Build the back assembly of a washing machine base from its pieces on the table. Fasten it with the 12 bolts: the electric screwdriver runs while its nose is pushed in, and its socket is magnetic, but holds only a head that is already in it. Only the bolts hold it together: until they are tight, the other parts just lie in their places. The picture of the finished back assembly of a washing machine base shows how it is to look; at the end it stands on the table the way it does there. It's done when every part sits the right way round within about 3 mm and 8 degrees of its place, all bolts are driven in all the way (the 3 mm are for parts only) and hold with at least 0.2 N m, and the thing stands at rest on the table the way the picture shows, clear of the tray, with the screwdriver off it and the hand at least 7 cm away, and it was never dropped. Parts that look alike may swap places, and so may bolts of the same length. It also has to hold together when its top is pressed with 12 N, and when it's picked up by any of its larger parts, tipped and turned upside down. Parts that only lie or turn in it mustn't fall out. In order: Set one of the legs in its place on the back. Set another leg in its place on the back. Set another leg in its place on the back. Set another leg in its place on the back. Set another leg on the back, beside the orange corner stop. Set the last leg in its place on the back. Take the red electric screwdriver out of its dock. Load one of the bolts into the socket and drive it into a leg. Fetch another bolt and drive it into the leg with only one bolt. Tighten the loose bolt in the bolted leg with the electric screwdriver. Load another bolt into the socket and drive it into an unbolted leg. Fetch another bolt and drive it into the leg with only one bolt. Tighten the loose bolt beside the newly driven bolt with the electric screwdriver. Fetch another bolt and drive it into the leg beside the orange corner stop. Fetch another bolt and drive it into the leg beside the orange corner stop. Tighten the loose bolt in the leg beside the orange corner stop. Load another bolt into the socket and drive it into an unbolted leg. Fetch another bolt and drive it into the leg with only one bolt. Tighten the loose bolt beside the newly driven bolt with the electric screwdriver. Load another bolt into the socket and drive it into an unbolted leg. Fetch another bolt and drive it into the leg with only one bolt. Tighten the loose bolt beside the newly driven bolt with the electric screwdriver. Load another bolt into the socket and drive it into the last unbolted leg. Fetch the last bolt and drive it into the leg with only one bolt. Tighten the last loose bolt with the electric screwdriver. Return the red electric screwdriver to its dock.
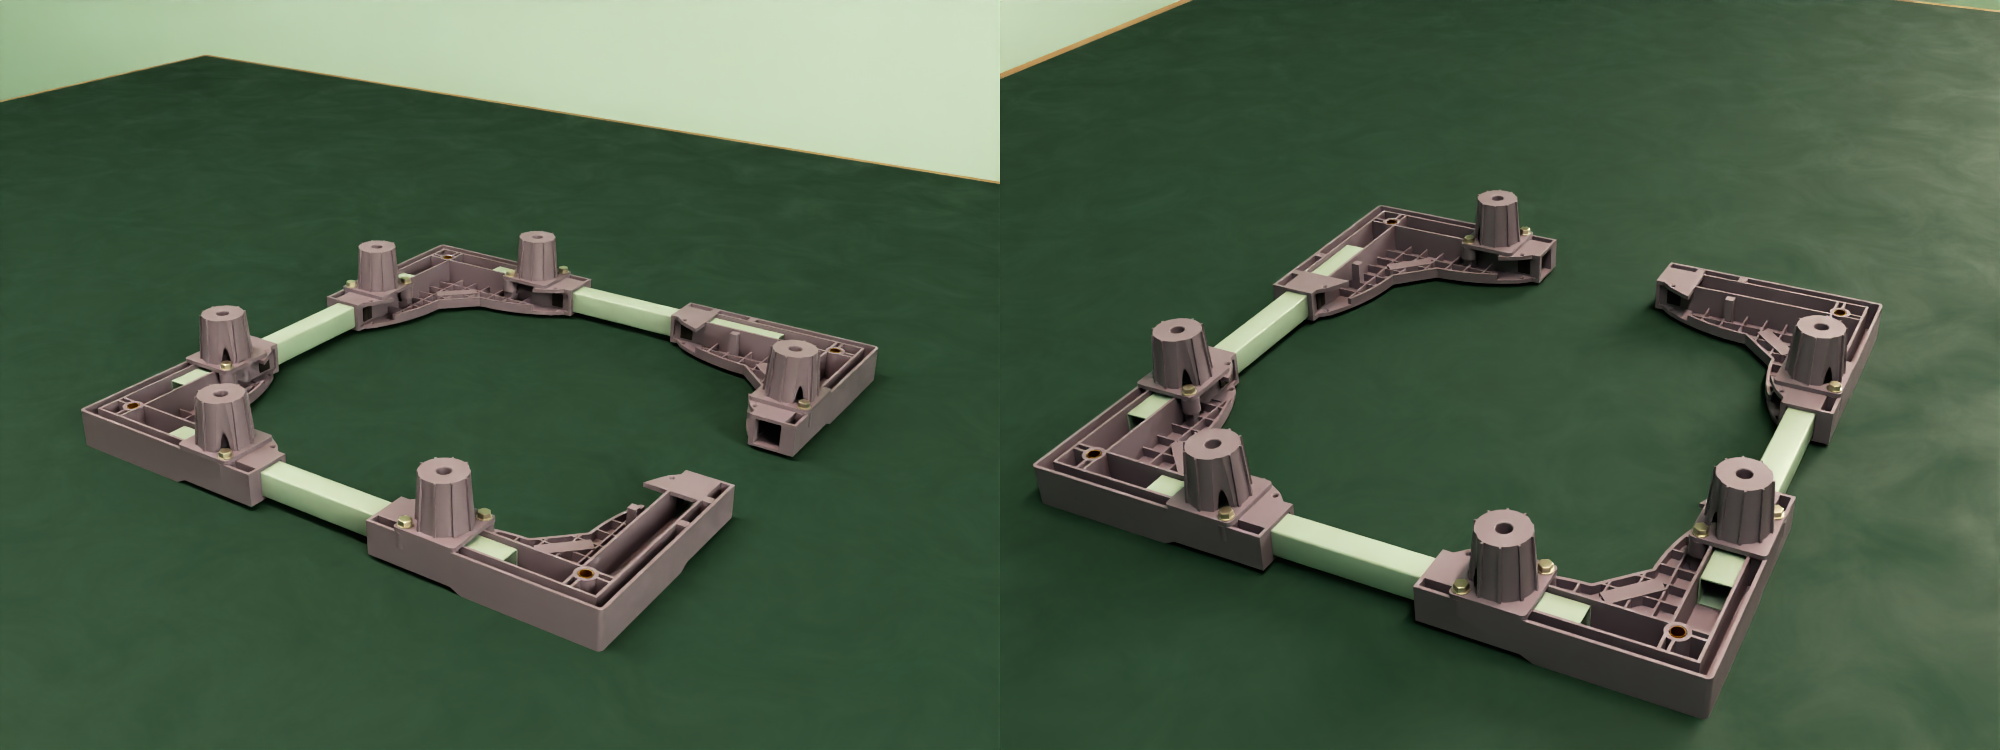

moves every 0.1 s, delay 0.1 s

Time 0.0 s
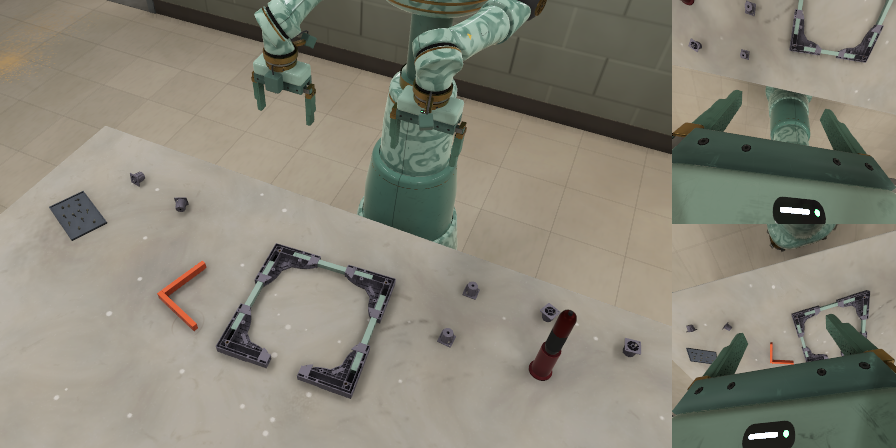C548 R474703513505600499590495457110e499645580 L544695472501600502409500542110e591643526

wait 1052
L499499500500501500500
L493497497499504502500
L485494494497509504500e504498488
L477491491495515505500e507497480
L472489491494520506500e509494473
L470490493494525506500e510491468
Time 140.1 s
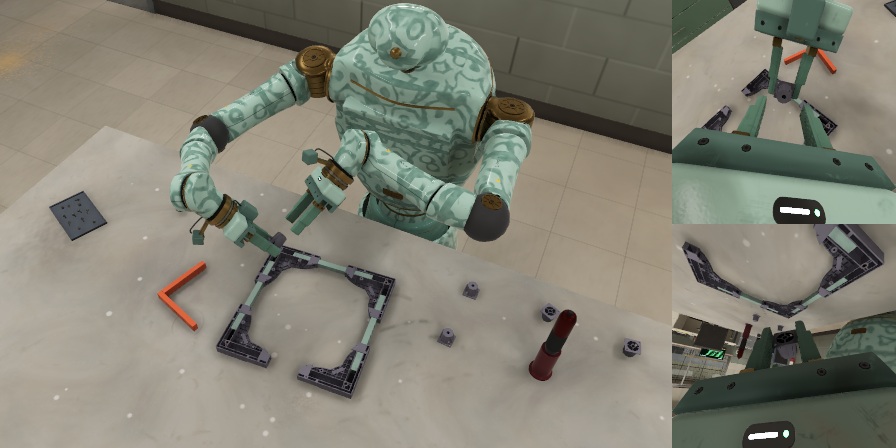C548 R469749456568573496470533590032e425731529 L478739462435563457473534590048e572711444

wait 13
L499501500
L497502499
L494504497
L492506495501501500500
L491508494
L491509494
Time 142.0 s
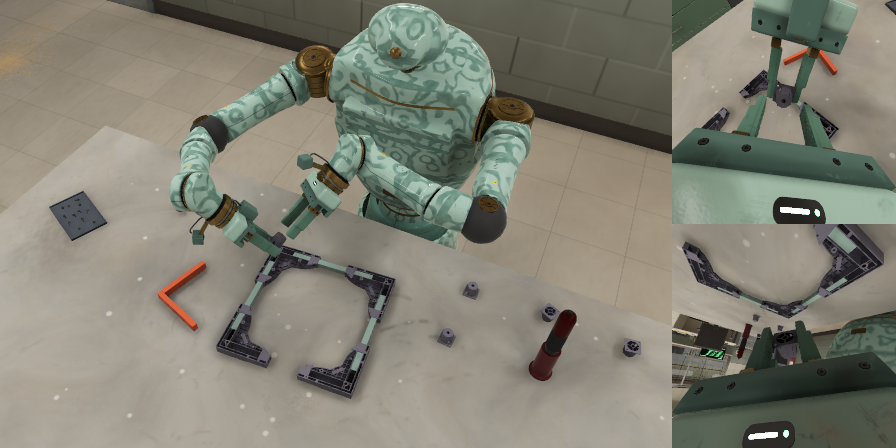C548 R469749456568573496470533590032e425731530 L475742460435563458474533591048e571714445

L491509495500500499500
L492508496
L493506496
L495504497
hold
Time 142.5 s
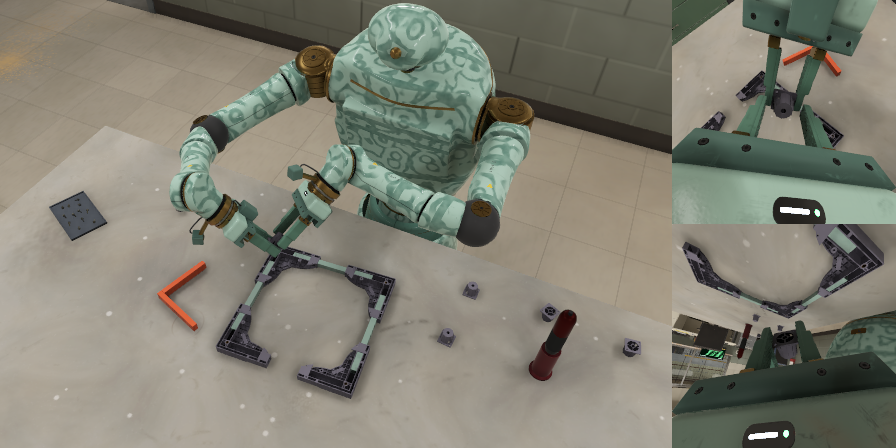C548 R469749456568573496470533590032e425731530 L471746458436564458474533591048e569717446

L500500500
L500499501500500501492
L500500500
hold
hold
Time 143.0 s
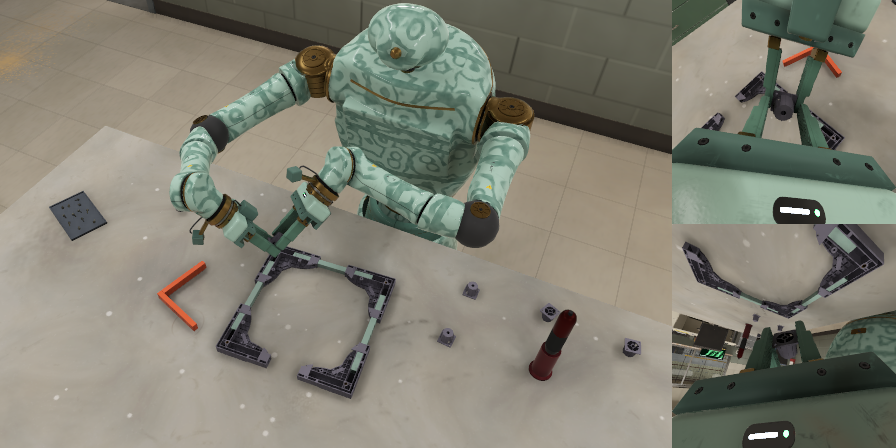C548 R469749456568573496470533590032e425731530 L470746457435564458474533591040e569717446

L500499501499500500486
hold
hold
L500499501500500500490
L500499501500500500490
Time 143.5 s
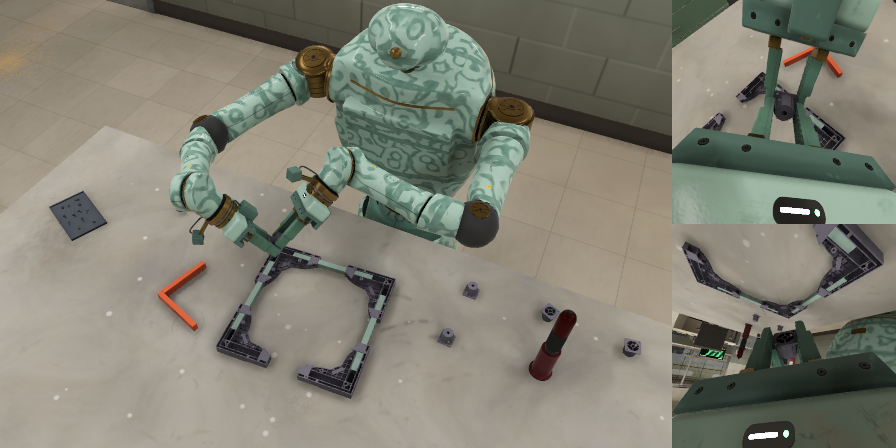C548 R469749456568573496470533590032e425731530 L470746457435563457474534590026e569717446

L500499501500501500490
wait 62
R501500500500500500518
hold
hold
L501500500
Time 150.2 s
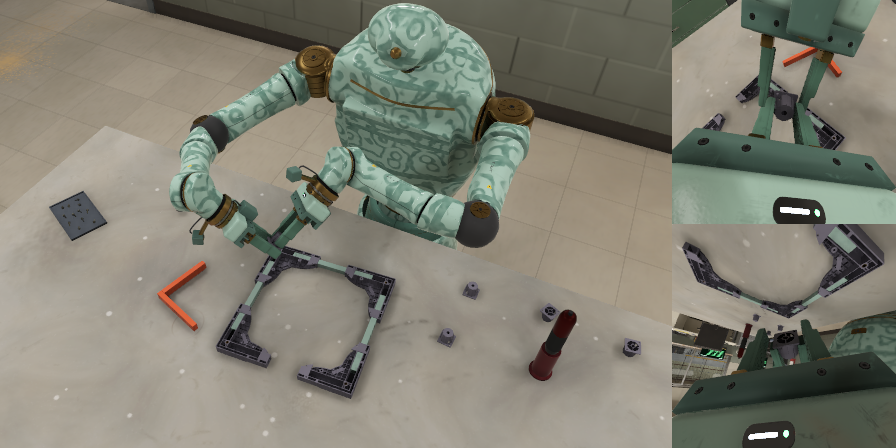C548 R469749456568573496471533590050e425731529 L470746457435563458475534591026e569717446

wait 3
R500499501
R499498501
R496495501 L501498501
R492491502 L503497502
R487488503500499501500 L505495504
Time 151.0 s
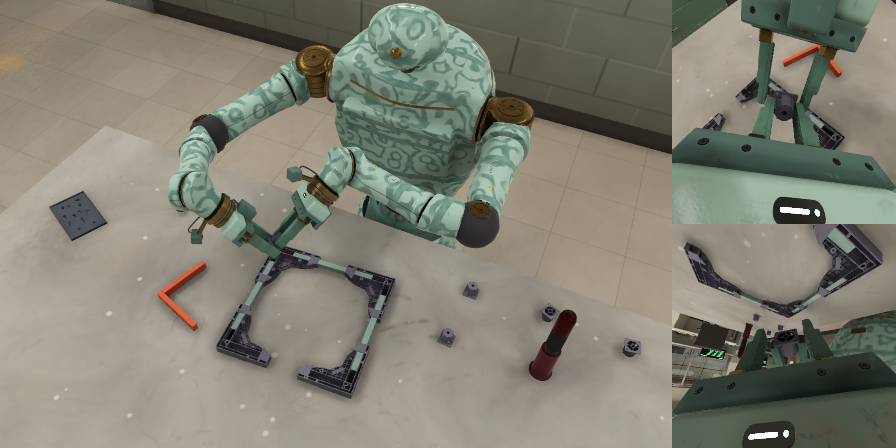C548 R467747456568573496471532590050e425730530 L471746458435563458475534591026e569717445

R483488508498497503500 L509495503501498499500
R480491516496494506500 L514496500504495498500
R479498526493490511500 L521500494508491497500
R479505535490485515500 L529506486513486494500
R480511543489481518500 L535513479517481492500
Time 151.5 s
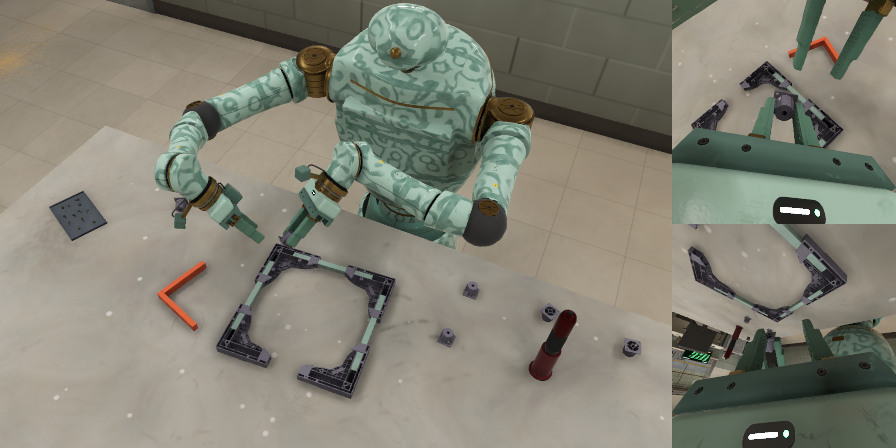C548 R457745466557582497453535581050e419724538 L480746456443571458465525590026e574714444

R480514549489478520500 L540518475521476490500
R479516552490476521500 L545521475523473489500
R479516551492476521500 L548522480523472489500
R478515551494475521500 L551524484523471488500
R477514551496474521500 L553524488523472487500
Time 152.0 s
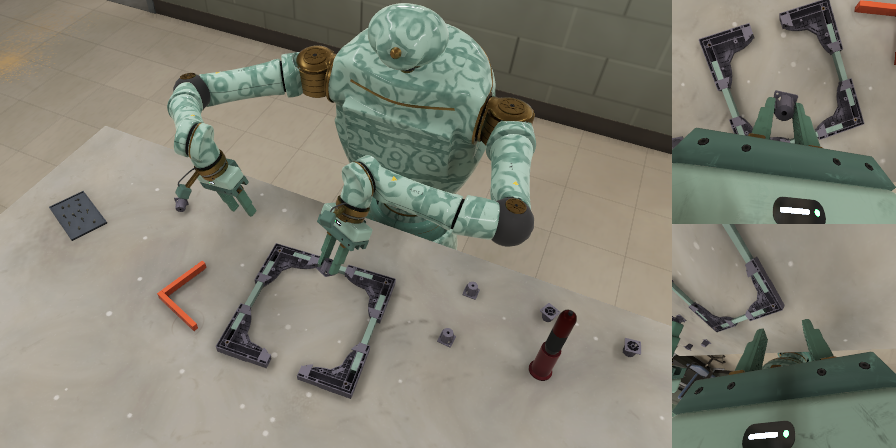C548 R446753491525597499415522548050e412719561 L503757445475592471429502570025e586711441

R478514549497474520500 L551524492523473488500
R481513543498477517500 L546525495521475489500
R484510534500481514500 L538525497517479490500
R488506523501487510500 L527524499512486493500
R493503514501492506500 L517523500507491496500
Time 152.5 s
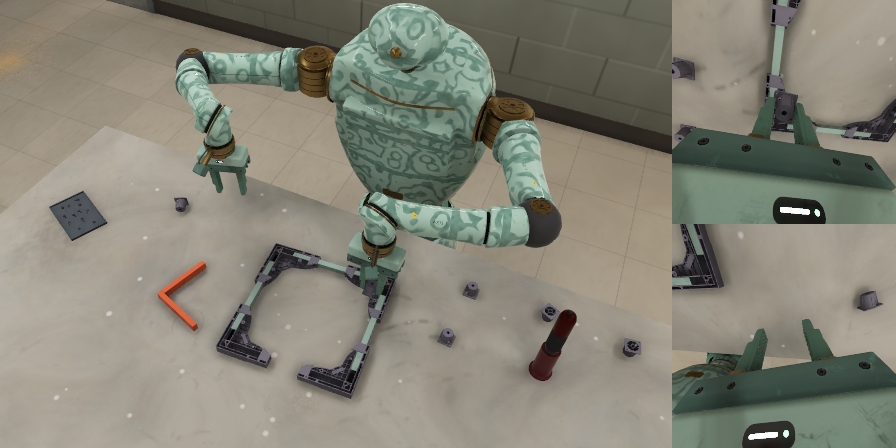C548 R436759511497600499401497513050e411716579 L524769443498600498407499537025e597712440

R497501507 L508520500503496498500
L502515500501499499500
L500511501
L500506500
hold
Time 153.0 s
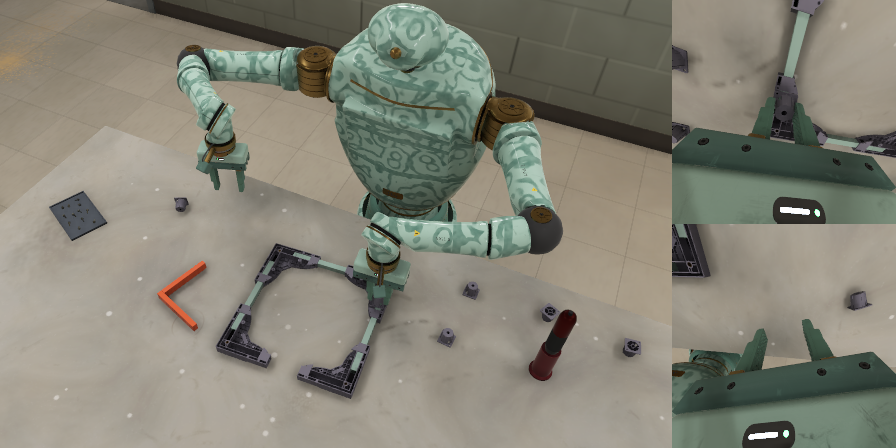C548 R436760513495600500401495510050e412715581 L525777443500600501406500534025e598716440

L500500501
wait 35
L500500500
L500502500
L500503500500500499500
L501504500
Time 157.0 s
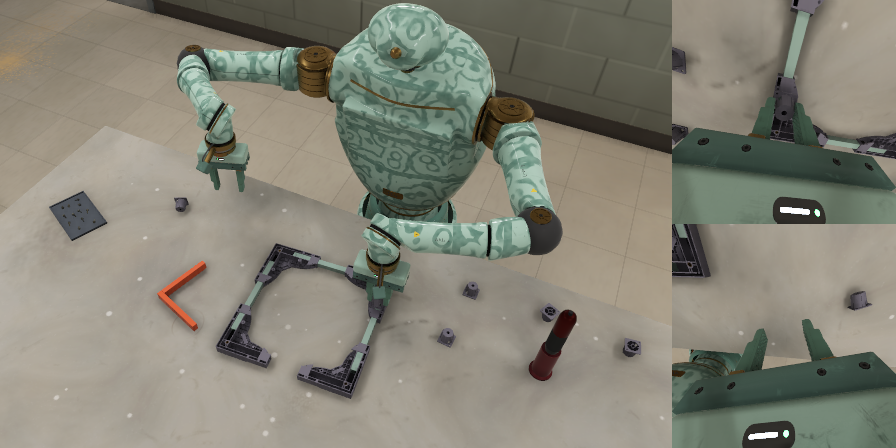C548 R436760513495600500401495510050e412715580 L525778443500600502406500534025e597716440

L501504500500499499500
L501505500e499507500
L500504500
L500503500
L500502500
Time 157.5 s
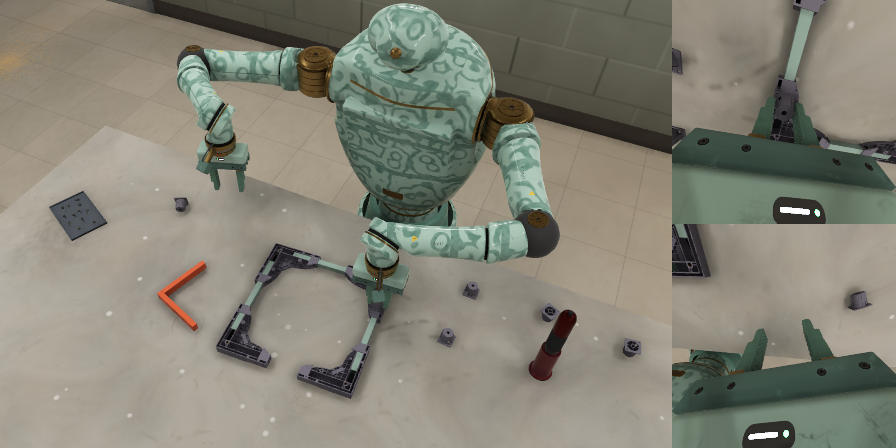C548 R436760513495600500401495510050e412715580 L525780443501600502406501533025e597719440

L500502501
L500502501
L500499501
hold
hold
hold
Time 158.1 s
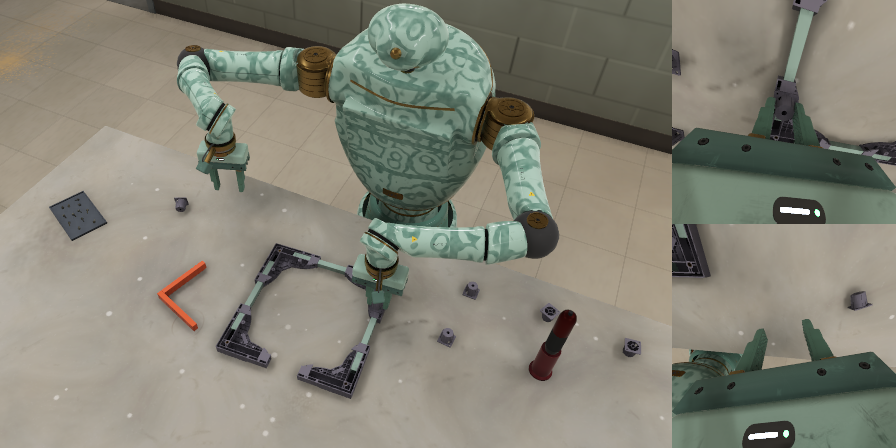C548 R436760513495600500401495510050e412715580 L525780443501600502406501533025e597719440

hold
hold
L500500500500500500514
hold
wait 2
L501499501500500500504
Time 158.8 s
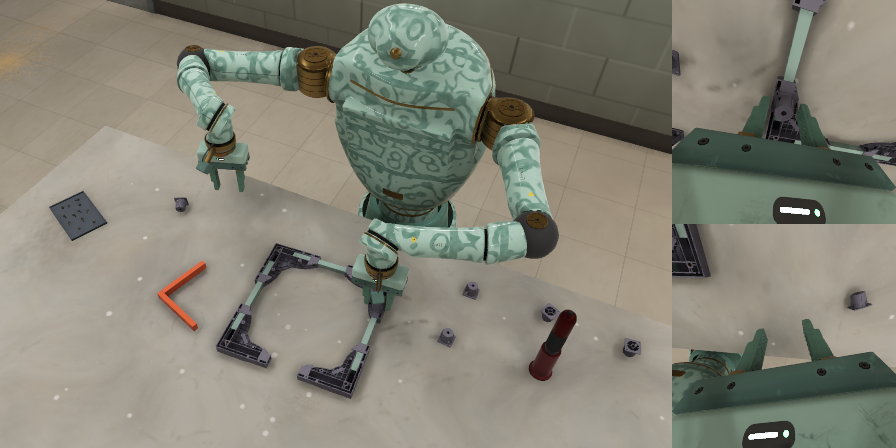C548 R436760513495600500401495510050e412715580 L525780443501600502406501533039e596719440

hold
L500498500
L500494500
L500488500
L500481500
